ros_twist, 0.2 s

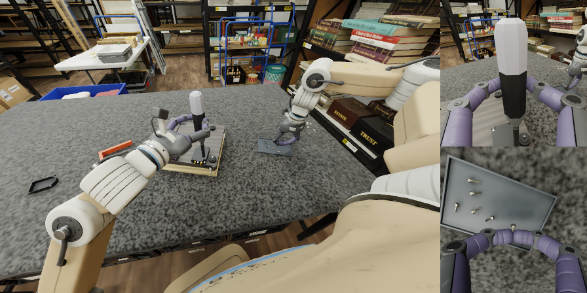R 366 -507 791, 7 -4 -100, -39 -92 1, 0, tips 0 -8 130, 0 6 130. L 421 -151 1017, 57 -81 -12, -82 -58 1, 25, tips 0 21 145, 0 -21 146. Base. Head -29 46. Camera 105 -43 1251, 61 -34 -72, -49 -87 0

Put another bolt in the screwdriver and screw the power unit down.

right_twist: {linear: {x: 0.038, y: 0.068, z: 0.053}, angular: {x: -0.06, y: -0.13, z: 0.16}}
right_gripper: {position: 0.000}
right_thumb: {thumb_x: 0.000, thumb_y: 0.000, thumb_z: 0.000}
right_index: {index_x: 0.000, index_y: 0.000, index_z: 0.000}
left_twist: {linear: {x: 0.028, y: 0.022, z: 0.058}, angular: {x: 0.00, y: 0.04, z: 0.03}}
left_gripper: {position: 0.010}
left_thumb: {thumb_x: 0.000, thumb_y: 0.000, thumb_z: 0.000}
left_index: {index_x: 0.000, index_y: 0.000, index_z: 0.000}
cmd_vel: {linear: {x: 0.000, y: 0.000}, angular: {z: 0.00}}
head: {pan: 0.00, tilt: 0.00}
